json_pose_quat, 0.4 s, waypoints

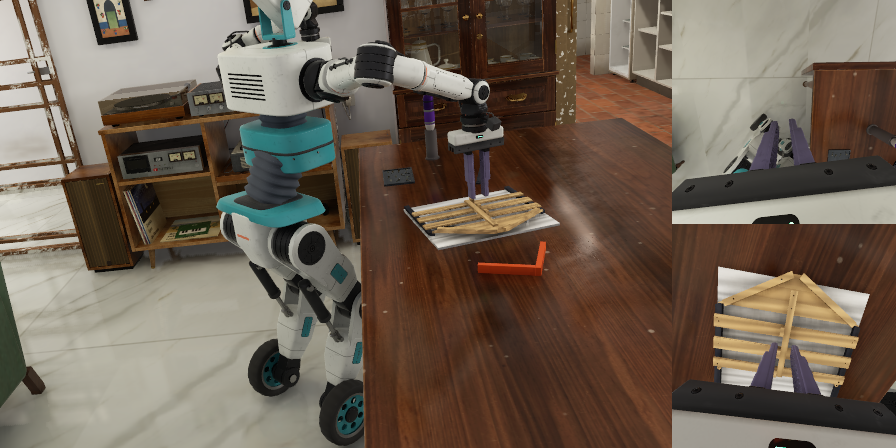R 207 -562 76, 0 0 -100, -87 49 0, 24. L 377 241 265, 0 0 -100, 81 -58 0, 20. Base. Camera -1053 -1538 663, 58 72 -37, 74 -66 -13
{"right": {"position": [0.207, -0.562, 0.076], "rotation": [0.002, -0.506, 0.863, -0.001], "gripper": 0.024}, "left": {"position": [0.377, 0.241, 0.265], "rotation": [0.001, -0.889, -0.458, 0.000], "gripper": 0.020}, "base": [0.000, 0.000, 0.000]}

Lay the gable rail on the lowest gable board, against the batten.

{"right": {"position": [0.249, -0.533, 0.091], "rotation": [0.001, -0.705, 0.709, 0.002], "gripper": 0.041}}
